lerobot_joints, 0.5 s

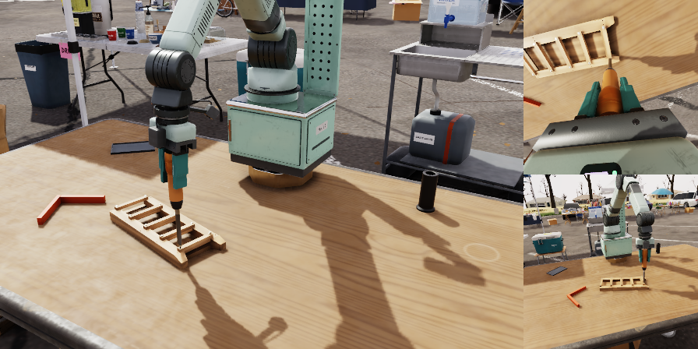R joints -12 41 -5 95 3 40 21, 528 40 199, 6 -1 -100, 27 96 0, 34. Camera 1232 675 616, -78 -47 -40, -52 86 0
{"j1.pos": -11.7, "j2.pos": 41.3, "j3.pos": -5.1, "j4.pos": 95.1, "j5.pos": 3.2, "j6.pos": 40.2, "j7.pos": 21.0, "grip.pos": 36}

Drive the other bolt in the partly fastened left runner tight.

{"j1.pos": -11.7, "j2.pos": 41.7, "j3.pos": -5.0, "j4.pos": 95.1, "j5.pos": 3.2, "j6.pos": 39.8, "j7.pos": 21.0, "grip.pos": 0}
